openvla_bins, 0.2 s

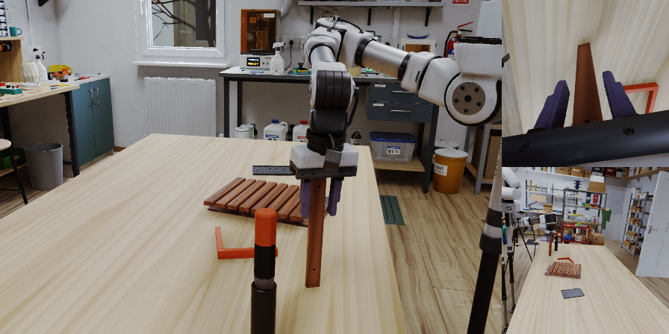R 125 78 873, -4 92 39, -98 5 -21, 42. Base. Camera 494, 1 -96 -29

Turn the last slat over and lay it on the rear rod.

128 128 129 101 129 122 98 128 128 128
